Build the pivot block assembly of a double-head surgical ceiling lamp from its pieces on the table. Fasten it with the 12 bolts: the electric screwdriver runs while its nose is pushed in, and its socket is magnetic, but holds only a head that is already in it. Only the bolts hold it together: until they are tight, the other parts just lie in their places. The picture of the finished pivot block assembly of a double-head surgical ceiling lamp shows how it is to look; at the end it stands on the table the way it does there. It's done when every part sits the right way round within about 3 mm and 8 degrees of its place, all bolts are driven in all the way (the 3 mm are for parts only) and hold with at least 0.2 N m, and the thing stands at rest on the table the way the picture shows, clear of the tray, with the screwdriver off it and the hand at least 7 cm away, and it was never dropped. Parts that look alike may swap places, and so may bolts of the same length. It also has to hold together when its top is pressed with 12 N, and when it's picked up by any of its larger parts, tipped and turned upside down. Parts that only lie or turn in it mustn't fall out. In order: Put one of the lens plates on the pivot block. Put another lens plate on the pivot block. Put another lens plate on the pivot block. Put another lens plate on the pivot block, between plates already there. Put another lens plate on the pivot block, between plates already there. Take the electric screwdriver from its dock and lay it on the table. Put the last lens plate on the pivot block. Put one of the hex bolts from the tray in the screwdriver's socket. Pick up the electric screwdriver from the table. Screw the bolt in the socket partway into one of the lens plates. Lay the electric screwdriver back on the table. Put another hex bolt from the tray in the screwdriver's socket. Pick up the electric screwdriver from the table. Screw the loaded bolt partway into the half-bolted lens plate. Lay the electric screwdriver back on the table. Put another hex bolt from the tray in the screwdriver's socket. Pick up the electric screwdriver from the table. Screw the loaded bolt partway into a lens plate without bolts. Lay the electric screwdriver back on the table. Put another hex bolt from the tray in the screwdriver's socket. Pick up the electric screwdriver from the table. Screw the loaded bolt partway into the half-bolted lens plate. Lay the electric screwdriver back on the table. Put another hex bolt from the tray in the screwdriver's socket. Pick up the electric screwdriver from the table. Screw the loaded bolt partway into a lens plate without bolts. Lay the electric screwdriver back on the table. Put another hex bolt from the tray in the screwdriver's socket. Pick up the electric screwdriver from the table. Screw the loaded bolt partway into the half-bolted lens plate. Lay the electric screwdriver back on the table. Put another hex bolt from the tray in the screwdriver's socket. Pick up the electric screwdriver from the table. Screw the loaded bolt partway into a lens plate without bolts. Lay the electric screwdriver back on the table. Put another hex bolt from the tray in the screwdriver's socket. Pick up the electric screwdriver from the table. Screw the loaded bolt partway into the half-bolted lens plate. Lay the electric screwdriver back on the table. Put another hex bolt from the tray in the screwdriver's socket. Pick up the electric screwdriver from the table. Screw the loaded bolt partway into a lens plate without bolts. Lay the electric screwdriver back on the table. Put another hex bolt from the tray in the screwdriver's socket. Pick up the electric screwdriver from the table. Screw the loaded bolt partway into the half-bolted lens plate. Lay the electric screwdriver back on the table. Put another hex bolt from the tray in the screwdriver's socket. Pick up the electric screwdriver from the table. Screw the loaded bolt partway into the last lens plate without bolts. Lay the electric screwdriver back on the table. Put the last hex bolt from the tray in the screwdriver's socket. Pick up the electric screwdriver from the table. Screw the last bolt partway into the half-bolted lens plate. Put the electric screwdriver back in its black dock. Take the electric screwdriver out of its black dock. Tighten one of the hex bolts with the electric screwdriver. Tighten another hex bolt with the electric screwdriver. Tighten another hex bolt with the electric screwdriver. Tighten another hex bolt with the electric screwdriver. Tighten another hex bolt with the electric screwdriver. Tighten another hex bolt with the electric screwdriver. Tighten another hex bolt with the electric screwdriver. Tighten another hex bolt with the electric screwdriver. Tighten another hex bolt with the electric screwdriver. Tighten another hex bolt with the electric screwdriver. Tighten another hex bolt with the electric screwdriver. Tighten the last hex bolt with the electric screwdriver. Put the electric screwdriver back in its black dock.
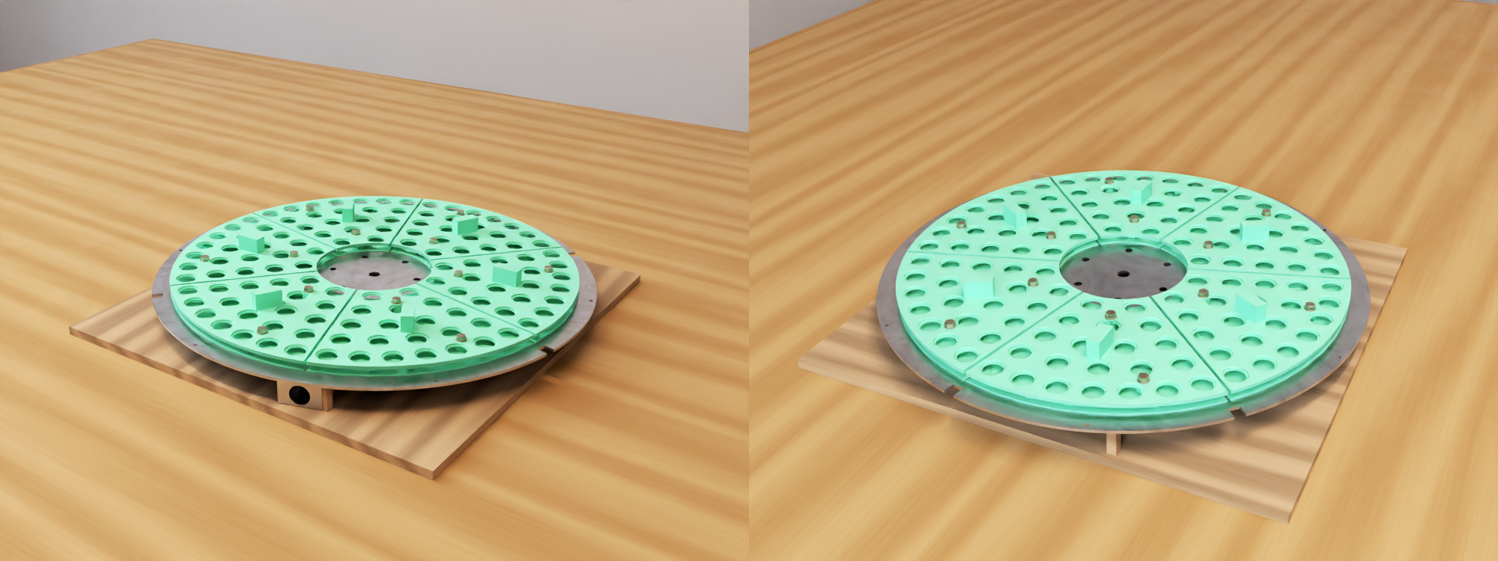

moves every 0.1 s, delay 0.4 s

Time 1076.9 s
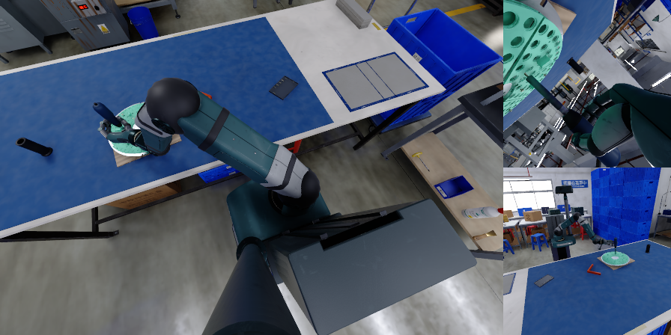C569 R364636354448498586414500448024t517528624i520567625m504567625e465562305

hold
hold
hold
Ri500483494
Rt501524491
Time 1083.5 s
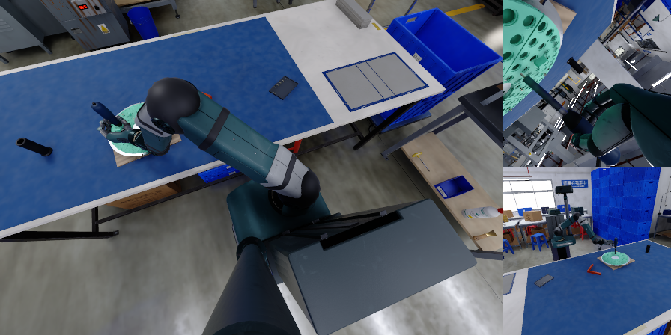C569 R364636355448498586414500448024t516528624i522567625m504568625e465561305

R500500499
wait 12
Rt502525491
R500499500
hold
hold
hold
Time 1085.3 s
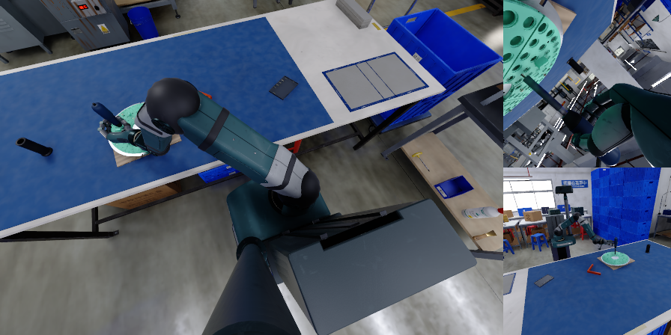C569 R364636354448498586414500448024t516528624i522567625m504568625e465562305

hold
hold
hold
R500499500
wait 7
R500500500
R500502500
R501503500
hold
hold
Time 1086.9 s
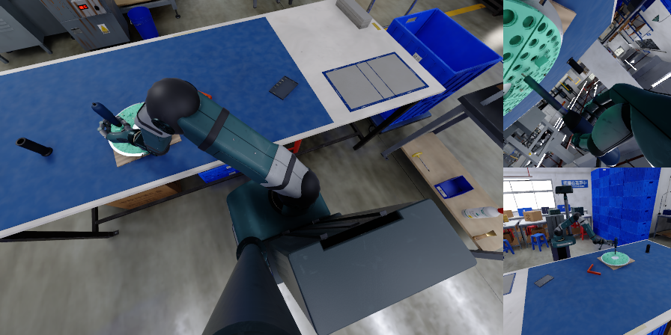C569 R364636354448498586414500448024t516528624i522567625m504567625e465562305

R500501500
hold
hold
hold
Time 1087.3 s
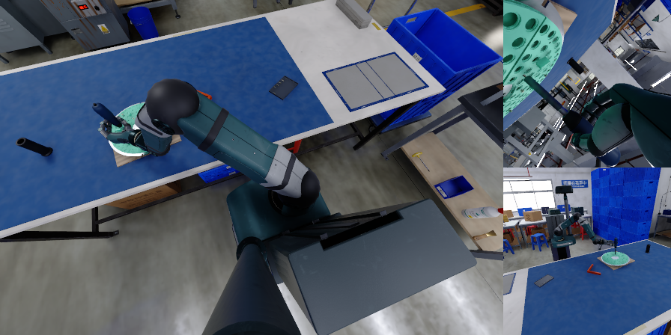C569 R364637354448498586414500448024t516528624i522567625m504567625e464562305

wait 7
R500500500
R500498500
R500497500
hold
hold
hold
hold
hold
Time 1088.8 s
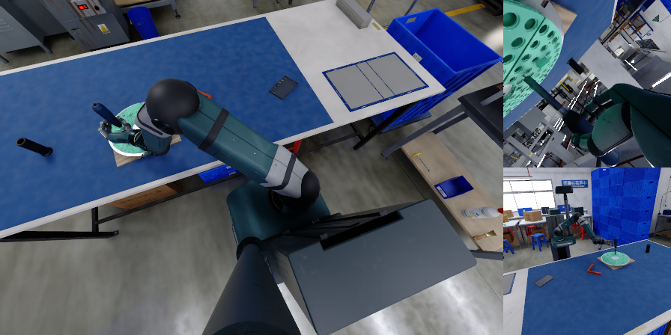C569 R364636354448498586414500448024t516528624i522567625m504567625e465562305

Ri498484495
hold
hold
hold
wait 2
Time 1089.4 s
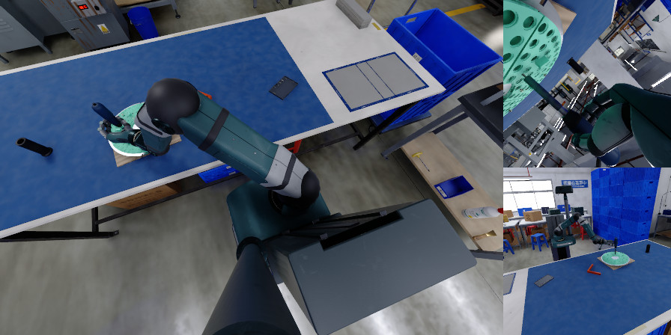C569 R364636354448498586414500448024t516528624i521567625m504567625e465562305

Rt501524491
Ri500484495
hold
hold
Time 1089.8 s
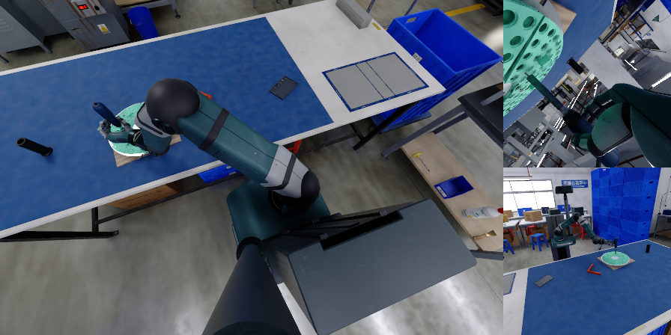C569 R364636354448498586414500448024t517528624i520567625m504567625e465562305

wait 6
Rt500524492
hold
hold
hold
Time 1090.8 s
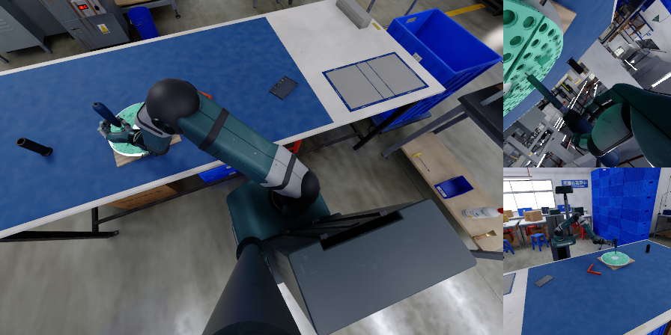C569 R364636354448498586414500448024t517528624i520567625m504567625e465562305

hold
hold
hold
Rt499523492
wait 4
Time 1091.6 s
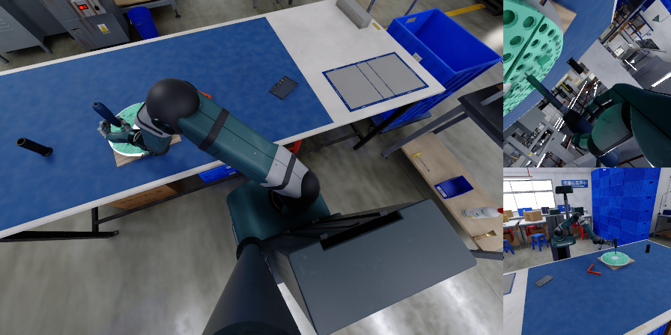C569 R364636354448498586414500448024t517528624i520567625m504567625e465562305

hold
hold
hold
hold
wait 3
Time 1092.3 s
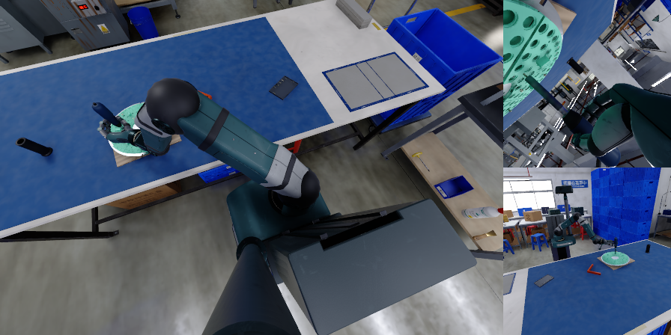C569 R364636354448498586414500448024t516528624i520567625m504567625e465562305

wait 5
Ri500485496
hold
hold
Ri500485495
Rt499522492
Rm500492497
hold
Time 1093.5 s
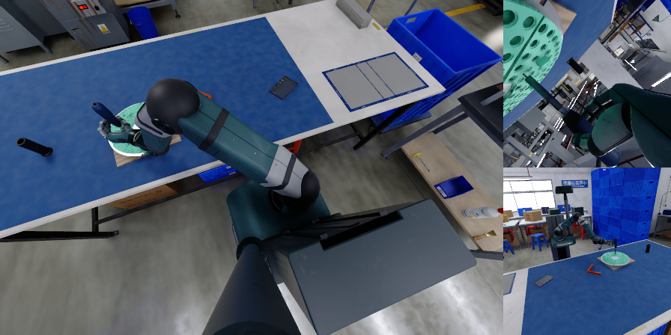C569 R364636354448498586414500448024t516528624i521567625m504567625e465562305

Rt500524492
Rt501524492
Rt501525491m501491496
hold
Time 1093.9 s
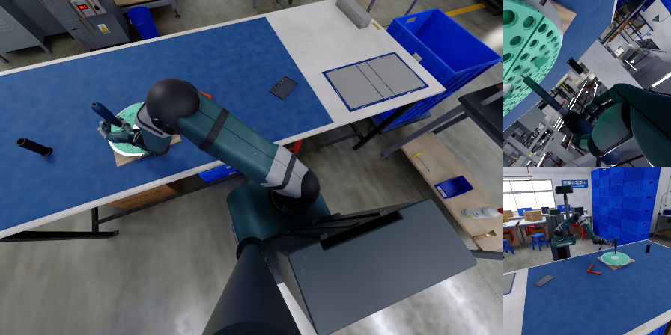C569 R364636354448498586414500448024t515528624i521567625m504567625e465562305

Ri499485495
Rt502525491
Rt502526491i499484495
Rt502526490
hold
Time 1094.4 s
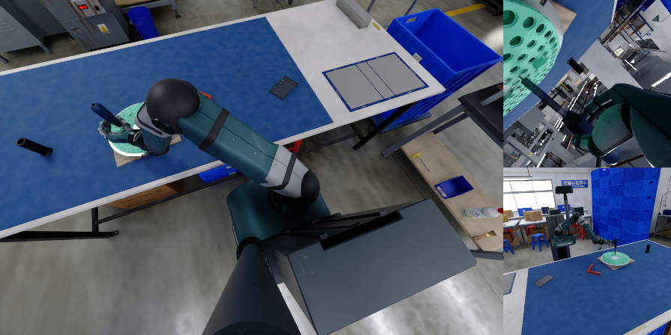C569 R364636354448498586414500448024t515528624i521566625m505568625e465562305

hold
hold
hold
hold
Rt503526491
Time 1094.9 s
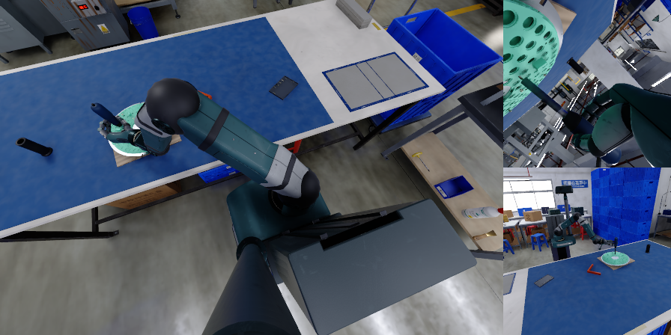C569 R364636354448498586414500448024t515528623i521567625m505568625e465562305

hold
hold
hold
Rt502525491
hold
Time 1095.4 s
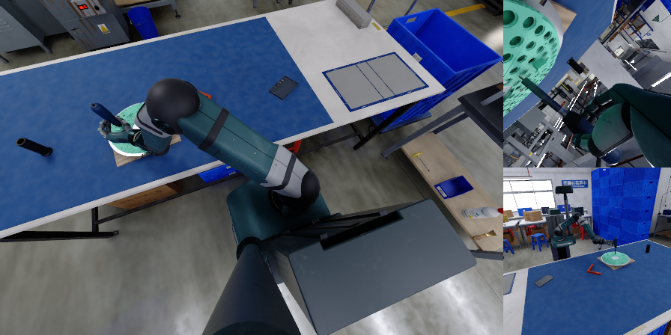C569 R364636354448498586414500448024t515528623i521567625m505568625e465562305

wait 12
R501499500m500491497
R502499501
R503499501
hold
hold
Rm500492497
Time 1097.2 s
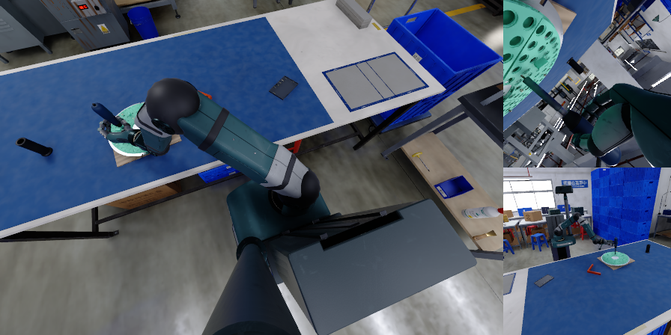C569 R364636354448498586414500448024t516528624i521567625m505568624e465562305

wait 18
Rm500492498
R501499499
R501499498
Rt501524491i500484495
hold
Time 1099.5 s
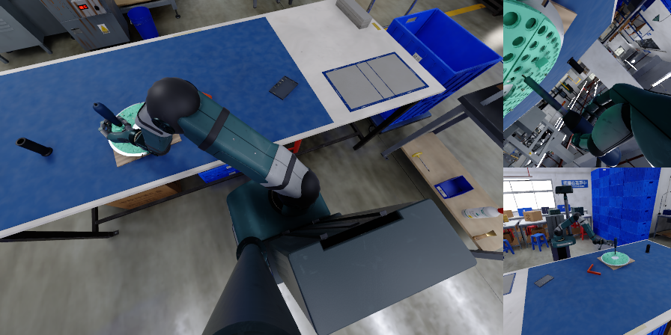C569 R365636355448498586414500448024t516528624i521567625m505567624e465562305

Rt501523492i500485495
hold
Rm500492497
hold
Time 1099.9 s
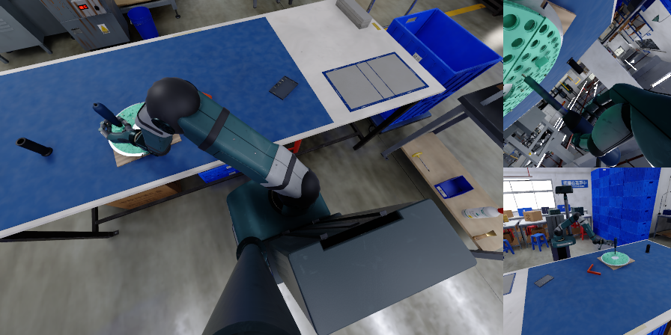C569 R365636354448498586414500448024t516528624i521567625m504567625e465561305

hold
hold
hold
hold
hold
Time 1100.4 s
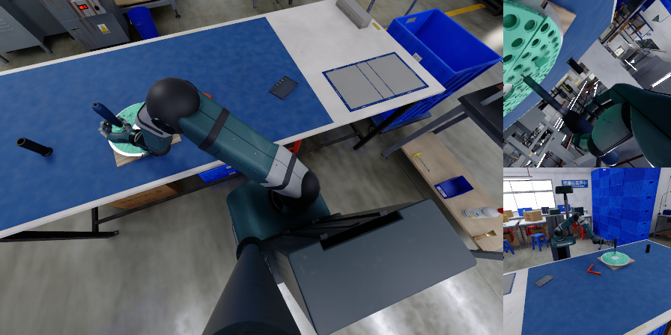C569 R365636354448498586414500448024t516528624i522567625m505568625e465561305

hold
hold
hold
Rt502523492
hold
hold
hold
Rt501524492
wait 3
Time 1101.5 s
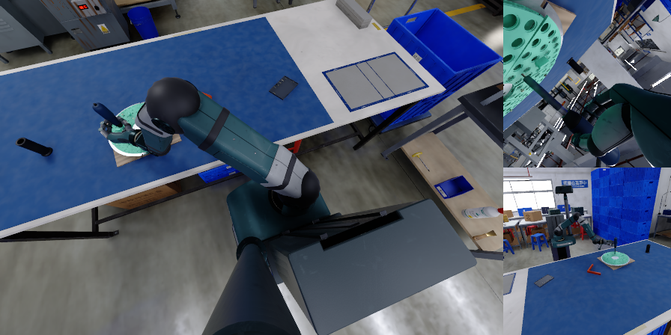C569 R365636354448498586414500448024t516528624i522567625m505567625e465561305

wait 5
Rt501523492
R499499500
R498499501
Rt502524491i498485495
hold
Ri499484495
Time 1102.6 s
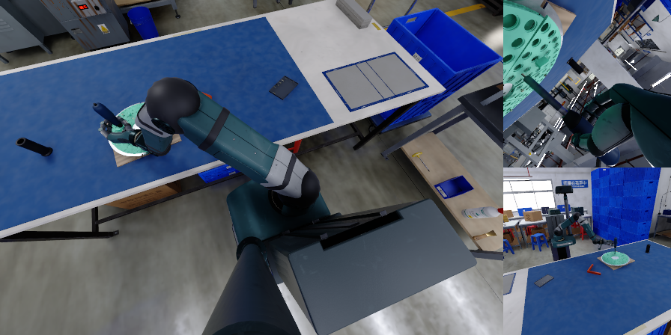C569 R365636354448498586414500448024t516528624i522567625m505567625e465561305

Rt501525491m500492497
Rt501526490i500482494
Ri499482494
Rt500525491m500491497
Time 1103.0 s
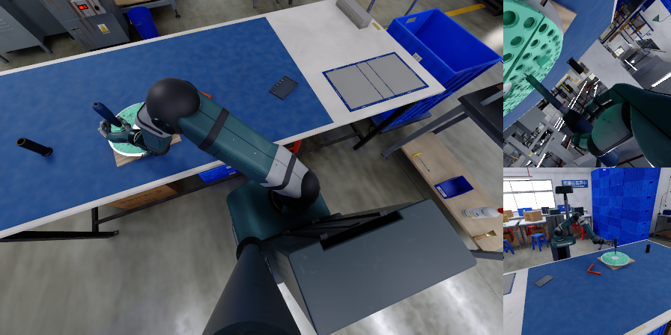C569 R364636354448498586414500448024t517528623i521567625m504567625e465562305

hold
hold
hold
Ri499483495m500492497
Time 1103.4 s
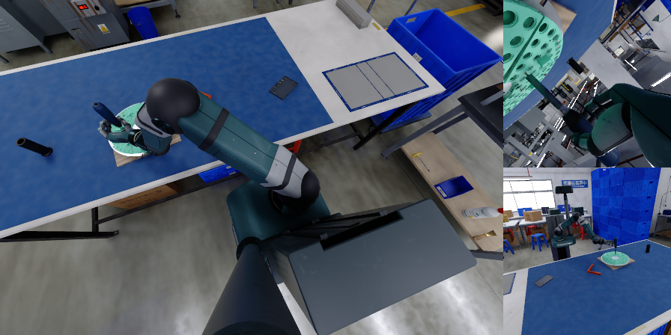C569 R364636354448498586414500448024t517529623i522567625m504567625e465562305

Rt500524491
hold
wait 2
Rt500523492
hold
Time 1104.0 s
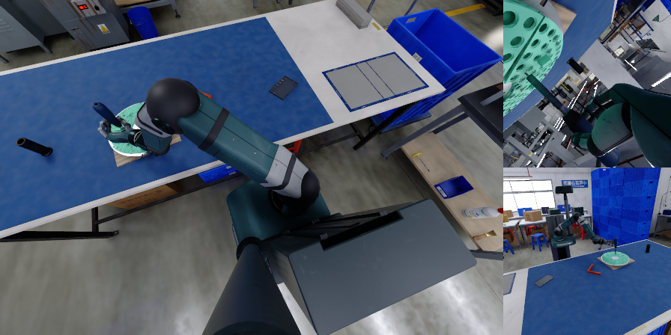C569 R364636354448498586414500448024t517529624i521567625m504567625e465562305

hold
Ri500484495
Rt499523492
hold
Ri499484495
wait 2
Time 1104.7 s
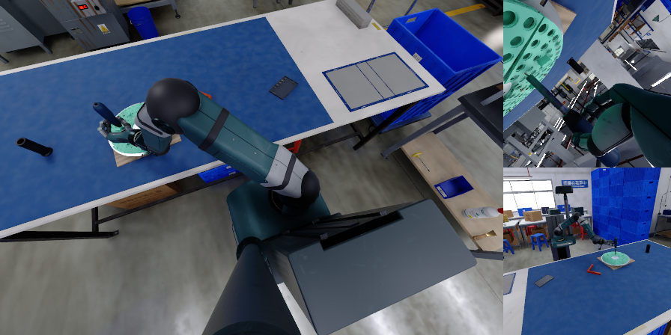C569 R364636354448498586414500448024t517528624i521567625m504567625e465562305

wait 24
Rt501523492
hold
hold
hold
hold
hold
hold
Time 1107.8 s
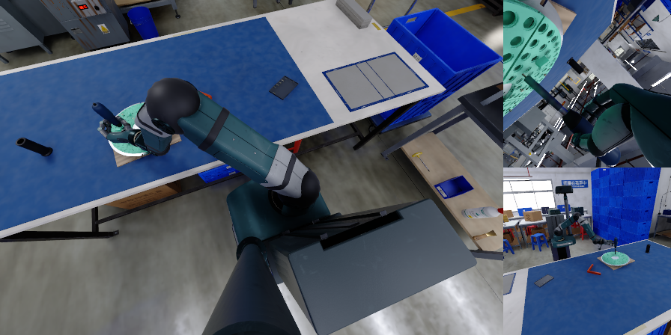C569 R364636355448498586414500448024t516528624i521567625m504568625e465562305

R501499501
hold
hold
R501499500
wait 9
R501501500
R501503500m501491497
hold
R500500500
hold
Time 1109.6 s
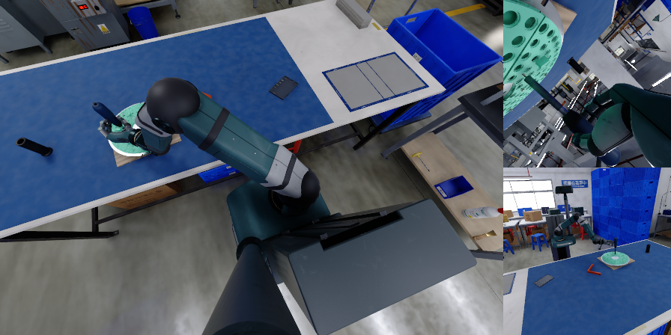C569 R365636355448498586414500448024t516528624i521567625m504568625e465562305

Ri499483495
hold
hold
Ri499484495
hold
Rm500492497
hold
R500500500
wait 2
R500502500
R500505500
R500507500t501522493e500507500
R501506500
hold
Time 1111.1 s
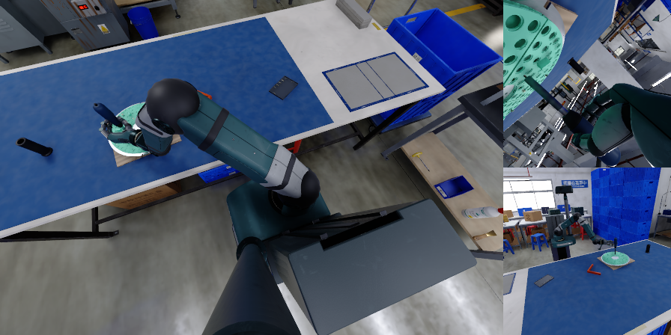C569 R365637355448498586414500448024t516528624i520567625m504568625e464562305

Rt503523492
hold
hold
Rm500491497
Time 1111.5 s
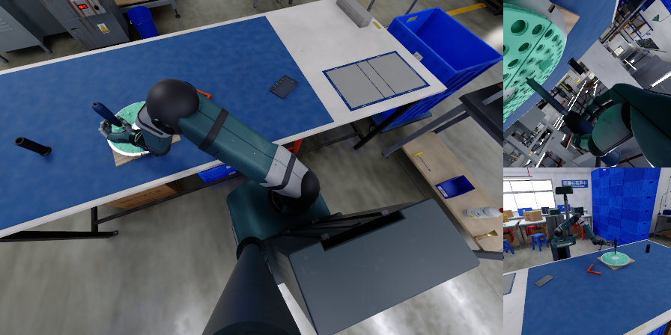C569 R364636355448497586414499448024t514528624i520567625m504568625e464562305

Rt503524491i500483494
hold
hold
hold
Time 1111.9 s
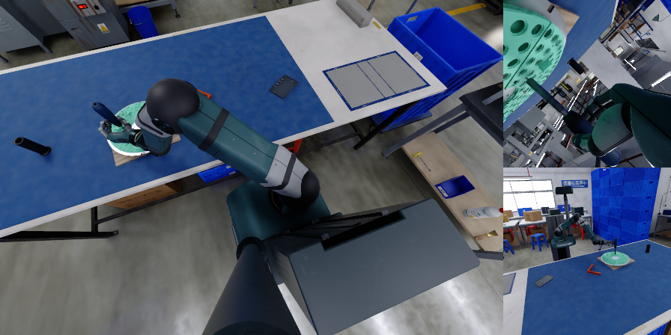C569 R364636355448497586414499448024t514528624i520567625m504568625e464562305

Rt504525491i500483494m501491496
Ri500482494
hold
Rt503526491
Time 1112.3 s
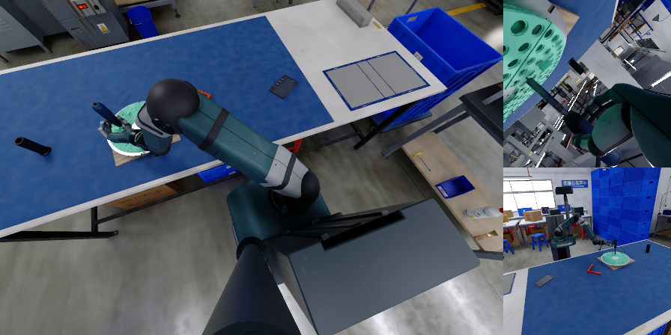C569 R364636355448497586414499448024t514528623i520567625m504568625e464562305

hold
hold
hold
Ri500483495
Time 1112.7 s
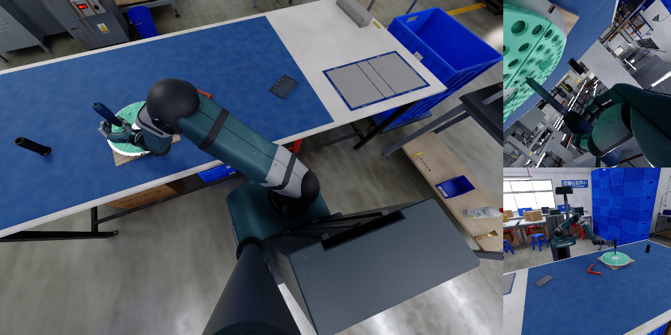C569 R364636355448497586414499448024t515528624i520567625m504567624e464562305

Rm500492497
hold
Rt504525491
hold
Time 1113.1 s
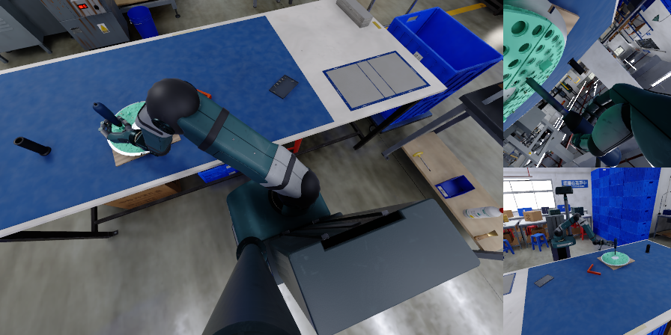C569 R364636355448498586414499448024t515528624i520567625m504567624e464562305

hold
R500501501
R500495501i500484494
R500490500i500484495e499488500
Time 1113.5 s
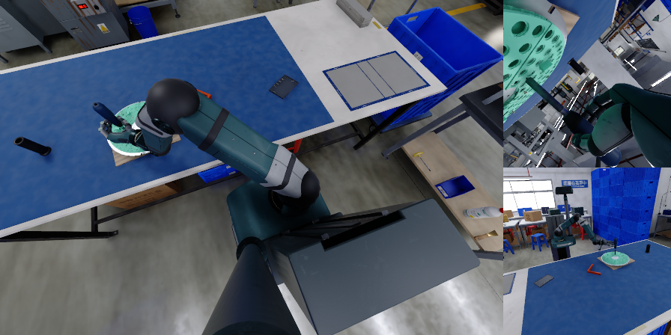C569 R365636355448498586414499448024t515528624i520567625m504567624e464562305

R500488500t502524492
R500490500t501525491
Ri499483495
hold
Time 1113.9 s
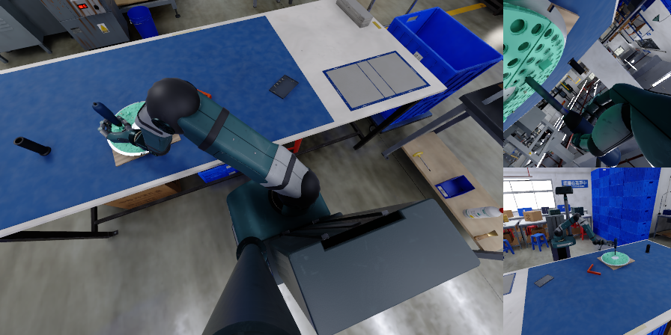C569 R365636355448498586414500448024t516528624i521567625m504567624e465561305

hold
hold
hold
Rm500493498
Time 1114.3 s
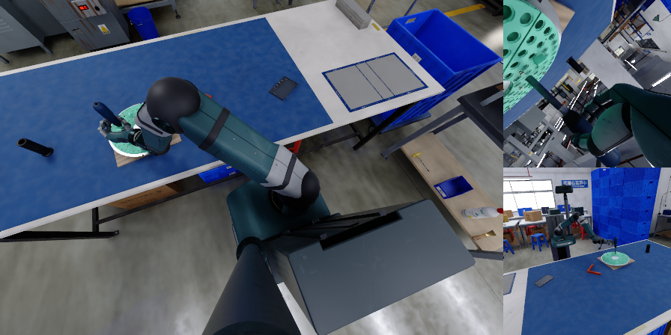C569 R365636355448498586414500448024t517528624i521567625m504567624e465561305

hold
hold
Rt500524491
Rt500524492i500484495
Rt500523492
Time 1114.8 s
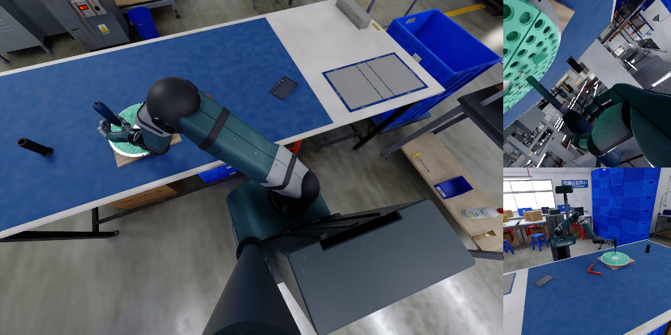C569 R365635355448498586414500448024t517528624i521567625m504567624e465561305

hold
Rt500523492
hold
hold
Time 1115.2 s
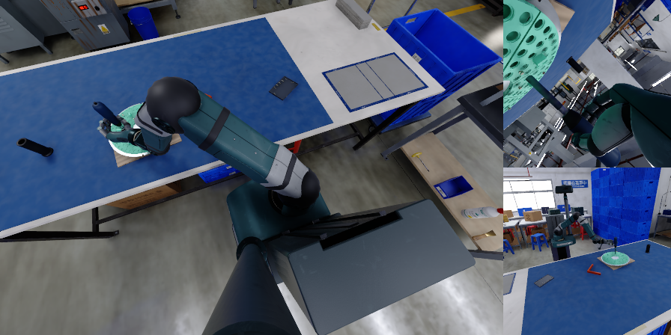C569 R365635355448498586414500448024t517528624i521567625m504567625e465561305

hold
Rt500522493
hold
hold
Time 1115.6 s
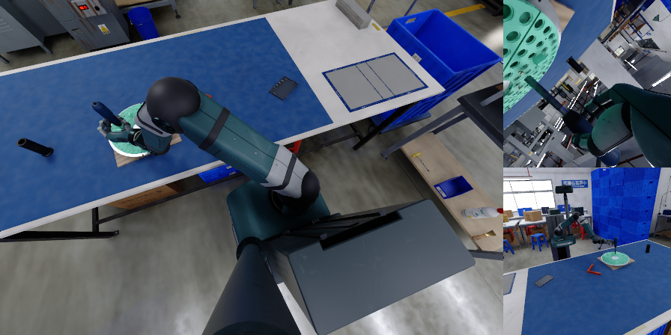C569 R365635355448498586414500448024t516528624i522567625m504567625e465561305

Ri499485495
hold
Rt501523492
Rt501524492
Ri499485495
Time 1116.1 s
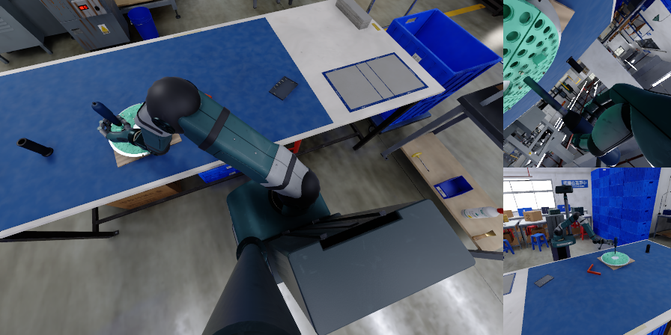C569 R365635355448498586414500448024t516528624i522567625m504567625e465561305

Rt501525491i499484495m501492497
hold
hold
hold
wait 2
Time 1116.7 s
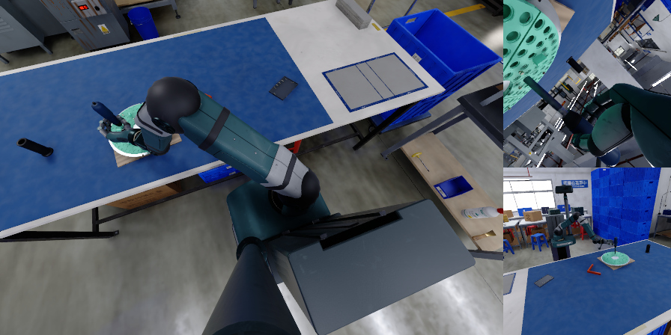C569 R365635355448498586414500448024t516528624i521567625m504567625e465561305

hold
hold
Rt502525491
hold
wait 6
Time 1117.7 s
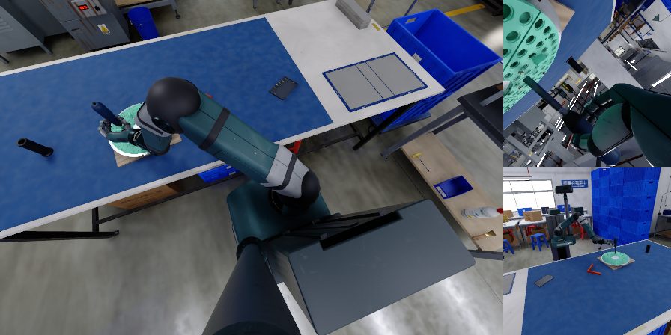C569 R365635355448498586414500448024t516528624i521567625m505567625e465561305

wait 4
R501498500
R501492500
R501483500
R501476501
R503473502499500500500
R511480508495502499500
R522492515490504498500
R530501521486506498500
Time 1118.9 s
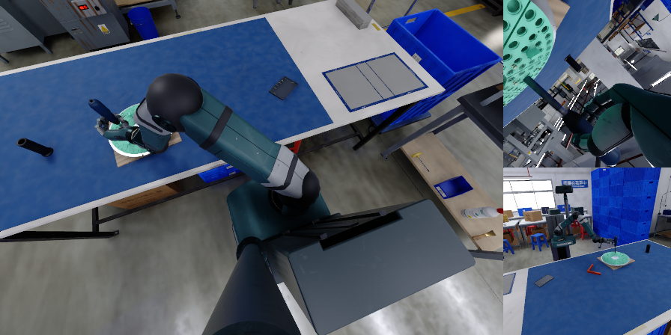C569 R365631355448498586414500448024t516528624i521567625m505567625e467559304

R532504522484507498500t502525491
R533505523483508498500
R533504524483508499500
R534504523483509499500
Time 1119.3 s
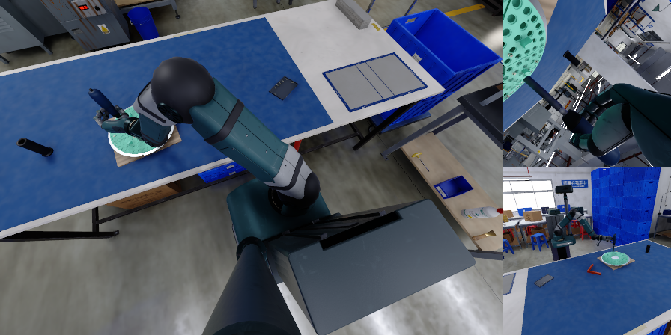C569 R371625359452507587412496452024t516528624i521567625m505567625e473552303

R536504522482510499500
R537503520481511499500
R537504519481511500500
R536504518482512500500
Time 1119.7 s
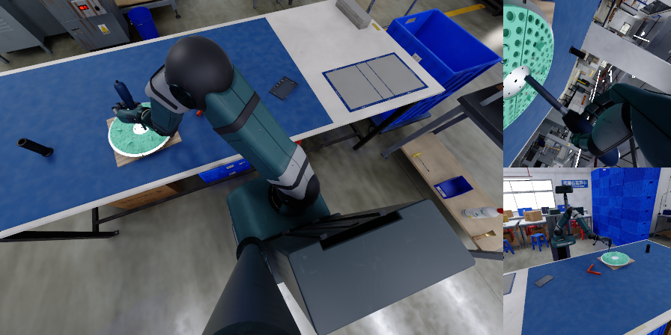C569 R385629368462530587408488464024t516528624i521567625m505567625e480546305

R534504518482512500500
R533503517481513501500
R534504517481514501500
R535505515481515501500
